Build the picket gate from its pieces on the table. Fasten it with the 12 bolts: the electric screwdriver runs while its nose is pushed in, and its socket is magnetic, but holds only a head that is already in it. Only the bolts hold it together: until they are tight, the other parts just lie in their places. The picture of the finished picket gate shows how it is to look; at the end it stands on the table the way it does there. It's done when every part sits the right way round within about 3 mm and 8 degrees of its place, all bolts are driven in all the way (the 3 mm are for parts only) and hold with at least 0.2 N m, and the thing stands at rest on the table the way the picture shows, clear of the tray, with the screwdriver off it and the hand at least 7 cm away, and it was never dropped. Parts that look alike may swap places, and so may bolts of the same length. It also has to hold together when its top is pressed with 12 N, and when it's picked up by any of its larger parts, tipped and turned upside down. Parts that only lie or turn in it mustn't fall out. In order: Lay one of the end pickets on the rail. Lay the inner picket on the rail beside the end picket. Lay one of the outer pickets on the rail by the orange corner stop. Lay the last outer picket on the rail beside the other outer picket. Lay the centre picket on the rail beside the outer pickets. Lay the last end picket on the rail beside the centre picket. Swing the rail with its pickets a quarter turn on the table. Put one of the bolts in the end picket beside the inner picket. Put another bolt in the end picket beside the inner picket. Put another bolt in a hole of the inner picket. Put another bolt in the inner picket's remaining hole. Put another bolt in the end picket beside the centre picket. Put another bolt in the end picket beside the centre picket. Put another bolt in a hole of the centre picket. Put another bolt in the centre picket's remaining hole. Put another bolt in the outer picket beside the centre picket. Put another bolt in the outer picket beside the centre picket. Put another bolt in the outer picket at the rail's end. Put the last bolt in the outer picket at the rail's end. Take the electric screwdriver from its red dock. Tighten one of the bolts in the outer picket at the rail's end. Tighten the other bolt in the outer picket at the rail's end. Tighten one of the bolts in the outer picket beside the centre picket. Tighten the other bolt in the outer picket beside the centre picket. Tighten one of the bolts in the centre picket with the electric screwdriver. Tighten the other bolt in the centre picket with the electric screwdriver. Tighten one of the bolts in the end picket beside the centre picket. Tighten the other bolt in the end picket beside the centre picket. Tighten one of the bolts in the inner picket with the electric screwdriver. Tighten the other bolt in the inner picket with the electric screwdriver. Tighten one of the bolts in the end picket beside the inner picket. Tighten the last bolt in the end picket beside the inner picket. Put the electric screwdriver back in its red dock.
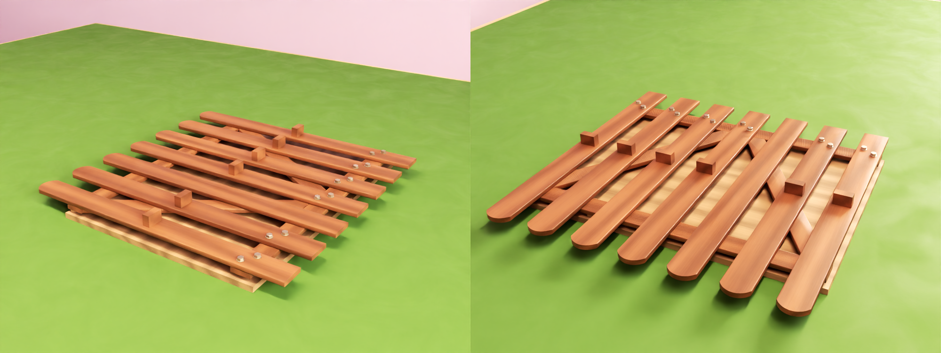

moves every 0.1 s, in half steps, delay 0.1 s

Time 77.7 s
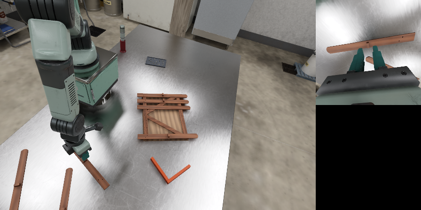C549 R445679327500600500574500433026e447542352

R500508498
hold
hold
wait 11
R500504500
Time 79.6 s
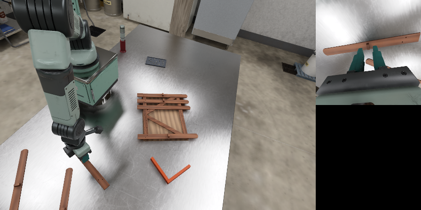C549 R444684327500600500574500433026e446546349

R500538502
R500530500
R500520500
R498512502
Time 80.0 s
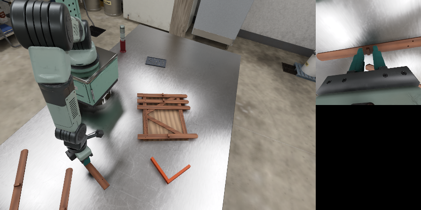C549 R444691327500600500574500433026e445552345

hold
R500500500
hold
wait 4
R500500500500500498474
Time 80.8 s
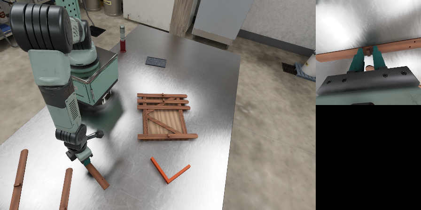C549 R444692327500600500574500433026e445553344

hold
hold
hold
hold
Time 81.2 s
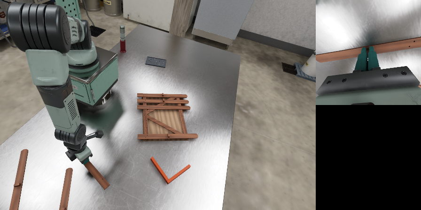C549 R444692327500600500574499433007e444553344

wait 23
R500498500
R500488500
R500478502
R500470504500504500500
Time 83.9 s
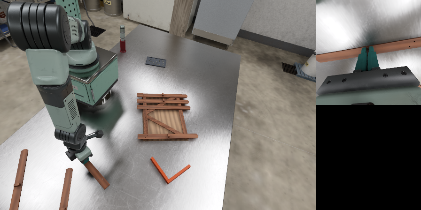C549 R444691327500600500574499433007e444553344

R503468508500508500500
R506470516500516500500
R509478525500524502500
R513486531500532502500
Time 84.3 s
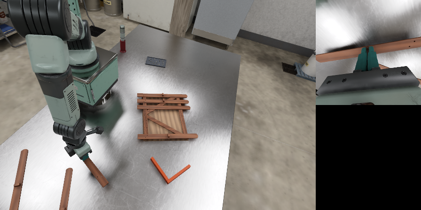C549 R445685329501600500570499429007e445547348

R515488535500538500500
R517488534500538500500
R520488536500538500500
R520488536500538500500
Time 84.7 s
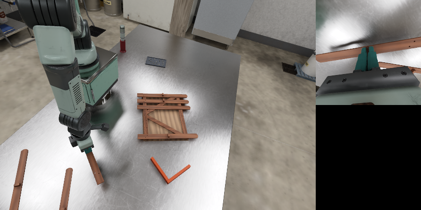C549 R448682336500600499550500413007e448543352

R518488536502538498500
R519490534502538498500
R521492532500538500500
R521494534500538500500
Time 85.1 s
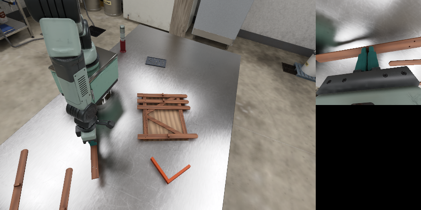C549 R452680344501600500524500403007e450540355

R524494538500540500500
R524494536500540500500
R526494536500538500500
R526494536500538500500
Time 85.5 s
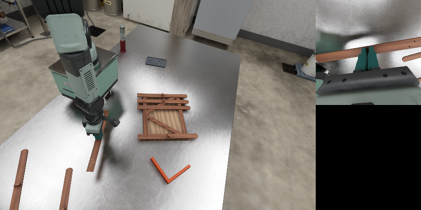C549 R457678351500600500495500400007e451538357

R528494535500540500500
R529496533500538500500
R531498533500538500500
R533498533502538500500
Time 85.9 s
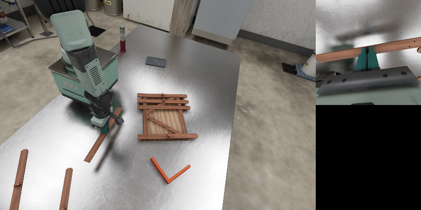C549 R463677358500600499467499405007e451538357

R535496533502538500500
R539494532500540500500
R541494530500538500500
R545496532500538500500
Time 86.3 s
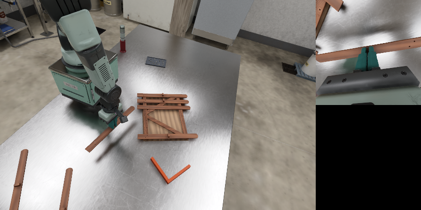C549 R470676365500600500442500419007e453538358

R547496530500538500500
R551496529500540500500
R555498529500540498500
R563500526500538498500
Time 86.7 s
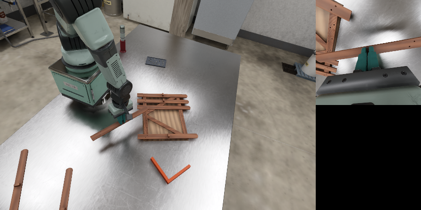C549 R480675371500600500421500438007e459539360

R569500523500538500500e535514507
R580500518500538500500
R590500513500538500500
R601504510500536500500
